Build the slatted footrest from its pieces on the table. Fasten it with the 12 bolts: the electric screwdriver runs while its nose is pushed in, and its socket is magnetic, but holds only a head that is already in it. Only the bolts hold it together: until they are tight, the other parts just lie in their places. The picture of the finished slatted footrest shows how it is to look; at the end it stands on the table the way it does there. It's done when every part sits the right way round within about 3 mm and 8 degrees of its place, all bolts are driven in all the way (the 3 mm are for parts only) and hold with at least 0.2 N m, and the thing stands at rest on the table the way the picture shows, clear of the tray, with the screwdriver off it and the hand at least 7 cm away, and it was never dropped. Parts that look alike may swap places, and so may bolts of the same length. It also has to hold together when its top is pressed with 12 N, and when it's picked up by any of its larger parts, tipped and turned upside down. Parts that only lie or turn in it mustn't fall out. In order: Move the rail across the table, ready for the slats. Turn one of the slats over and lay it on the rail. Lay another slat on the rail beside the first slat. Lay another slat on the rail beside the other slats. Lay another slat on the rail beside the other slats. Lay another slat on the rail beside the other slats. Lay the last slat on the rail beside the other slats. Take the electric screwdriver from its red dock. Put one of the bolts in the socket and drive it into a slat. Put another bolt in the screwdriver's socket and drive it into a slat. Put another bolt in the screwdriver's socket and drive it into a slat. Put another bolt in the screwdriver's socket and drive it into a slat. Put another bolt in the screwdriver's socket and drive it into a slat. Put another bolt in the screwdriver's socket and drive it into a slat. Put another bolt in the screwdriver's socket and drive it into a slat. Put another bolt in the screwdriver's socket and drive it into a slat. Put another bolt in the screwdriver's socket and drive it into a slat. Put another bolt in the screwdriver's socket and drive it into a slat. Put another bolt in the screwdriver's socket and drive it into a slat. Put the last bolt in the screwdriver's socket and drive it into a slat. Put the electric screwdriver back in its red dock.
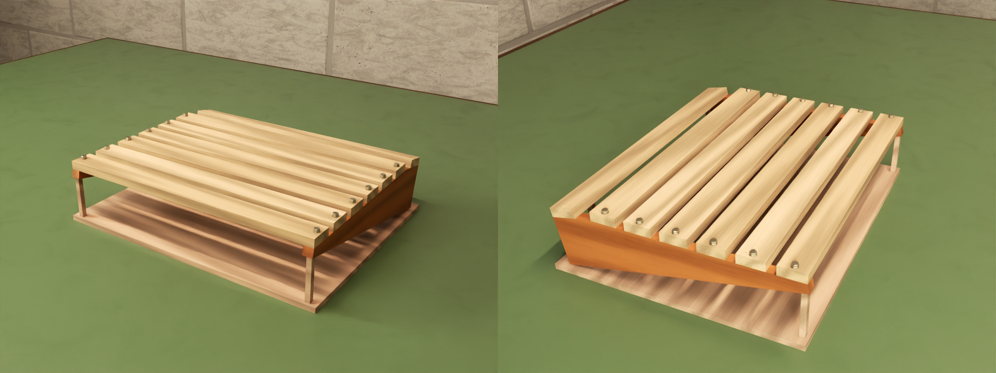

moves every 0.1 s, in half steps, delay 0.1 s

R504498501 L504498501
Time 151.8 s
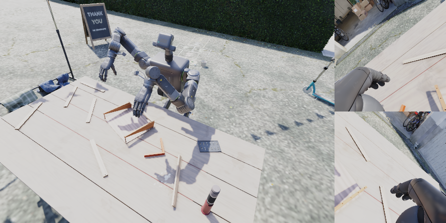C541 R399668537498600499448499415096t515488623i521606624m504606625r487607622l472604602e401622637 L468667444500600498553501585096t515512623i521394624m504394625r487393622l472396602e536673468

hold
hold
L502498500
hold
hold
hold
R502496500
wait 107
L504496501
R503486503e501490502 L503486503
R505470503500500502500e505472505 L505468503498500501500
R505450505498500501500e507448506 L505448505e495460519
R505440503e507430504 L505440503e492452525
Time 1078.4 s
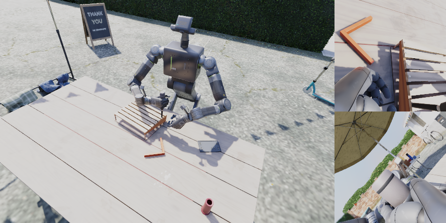C541 R514679494593492535534487407000t537565603i520535572m506533572r491529568l479528567e437700572 L513713472451545575553447567005t518467607i518438608m506457574r490459566l478461560e611696501

hold
R498506500
hold
hold
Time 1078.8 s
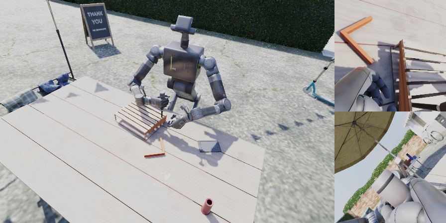C541 R514679494593492535534487407000t537565602i520535572m506533572r491529568l479528567e437701572 L513713472451545575553447567005t518467607i518438608m506457574r490459566l478461560e611696501

hold
R498508500
hold
R498506501
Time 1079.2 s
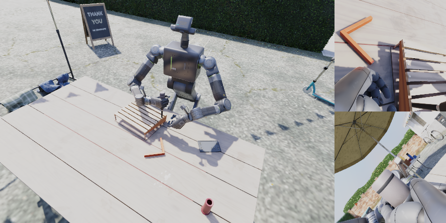C541 R514679494593492535534487407000t537565602i520535572m506533572r491529568l479528567e437701572 L513713472451545575553447567005t518467607i518438608m506457574r490459566l478461560e611696501

hold
hold
hold
R498508500
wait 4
Re641590513
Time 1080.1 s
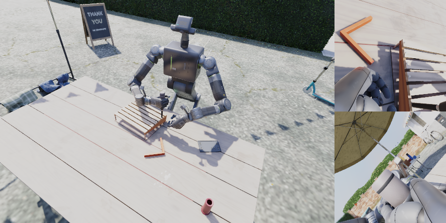C541 R514679494593492535534487407000t537565602i520535572m506533572r491529568l479528567e438701572 L513713472451545575553448567005t518467607i518438608m506457574r490459566l478461560e611696501

hold
R497512497l500511480
hold
Rt497506497
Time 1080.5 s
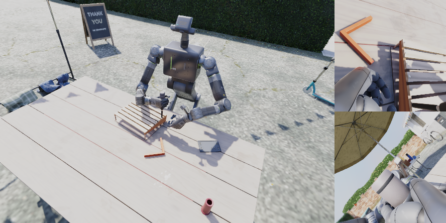C541 R514679494593492535534487407000t537566602i520535572m506533572r491529568l479528567e455711573 L514713472451545575553448567005t518467607i518438608m506457574r490459566l478461560e611696501

hold
hold
hold
hold
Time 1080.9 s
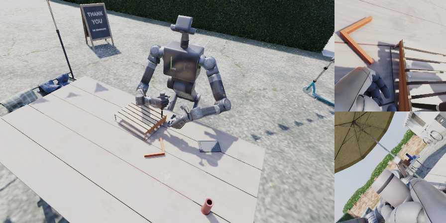C541 R514679494593492535534487407000t537565602i520535572m506533572r491529568l479528567e455711573 L513713472451545575553448567005t518467607i518438608m506457574r490459566l478461560e611696501

hold
hold
hold
hold
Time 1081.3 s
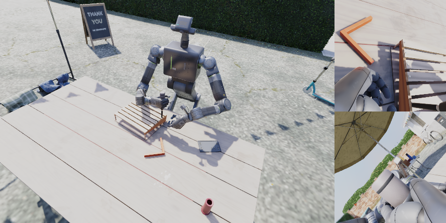C541 R514679494593492535534487407000t537565602i520535572m506533572r491529568l479528567e455711573 L513713472451545575553447567005t518467607i518438608m506457574r490459566l478461560e611696501

Rl499511479
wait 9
L500496500t500503500i500498500
R498502501e495500503 L509492496
R499498498503500497500t498507496e487494501 L523484489
R493494486512500495500e483488494 L544474480500500498500
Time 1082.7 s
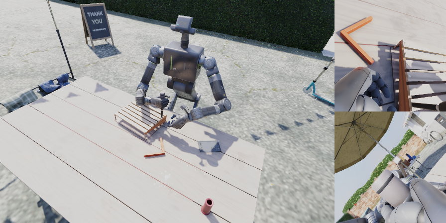C541 R514679494593492535534487407000t537565602i520535572m506533572r491529568l479528567e453711573 L515712472451545575553447567008t518469607i518436608m506456574r490459566l478461560e612695500

R488490472521500491500r498514484 L563468472499496496500
R481492460529500485500e495488480 L581472465496490491500
R475494452533500482500 L594480462492484482500
R473498452536502480500 L600496463487474470500
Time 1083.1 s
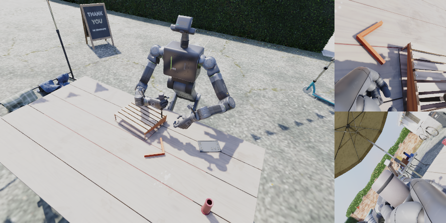C541 R511677488592481533533499406000t537565602i520535572m506533572r491529568l479528567e451708569 L528707465450549571547446570009t518470607i518436608m506456574r490459566l478461560e622689501

R475500452537502483500 L598510465483466463500
R475504452537500483500t497507495 L596520464480460456500
R476506457535500482500 L599526461477456451500
R484502473 L598528465478454449500
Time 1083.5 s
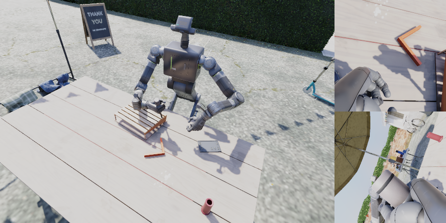C541 R506677477589463525534518408000t537565602i520535572m505533572r491529568l479528567e452705564 L549711456450570552514447584009t518470607i518436608m506456574r490459566l478461560e635680504

R494496492509500496500 L595528468477454451500
R500486502r498514483 L595530468477454451500
R499480504 L591536467477454451500
R499476504t497506497 L590536463478454449500
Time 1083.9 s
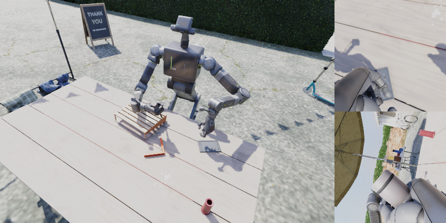C541 R504677474588458523535523409000t537566601i520535572m505533572r491529568l479528567e452705563 L567717449463588529475461589009t518470607i518436608m506456574r490459566l478461560e640675506

R500476502 L586534462479456451500
R500468500500502500500 L579530464480460456500
R502458500 L567526469483466461500
R502452499496506499500 L550520482489474470500
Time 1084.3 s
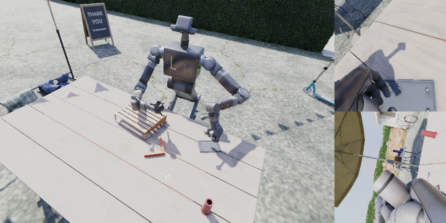C541 R504671474588457522534523409000t537565602i520535572m505533572r491529568l479528567e451704563 L589724439491599505438490578009t518470607i518436608m506456574r490459566l478461560e638677505

R501454496490510498500 L532512489492484482500
R500460490483518494500 L515506498496492491500
R501466486480524491500r499514483e524514502
R502474482476530490500
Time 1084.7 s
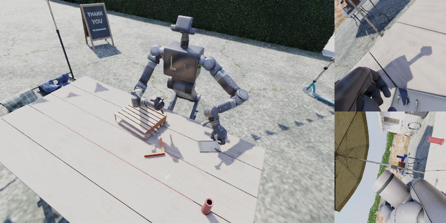C541 R505663472588456518527515405000t537565602i520535572m505533572r491529568l479528567e454705562 L595726437502600500430501571009t518470607i518436608m506456574r490459566l478461560e637678504

R502478482474532489500
R504482484476530490500
R505484487480526491500 L500498502
R504486491485520494500
